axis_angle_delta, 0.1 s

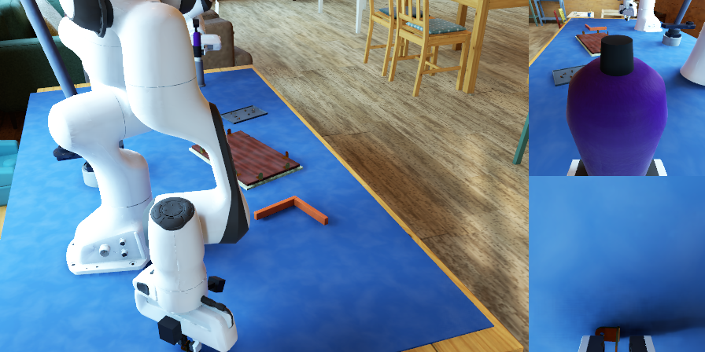R 124 -717 20, 0 0 -100, 66 -75 0, 18. L 425 694 140, -14 -95 -28, -99 14 4, 32. Camera 60 -1442 758, 25 84 -49, 96 -29 -2

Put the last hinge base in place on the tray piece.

right gripper: 0.0
left position: 0.0 0.0 0.0; rotation: -0.24 -0.48 0.84 0.1; gripper: 0.0
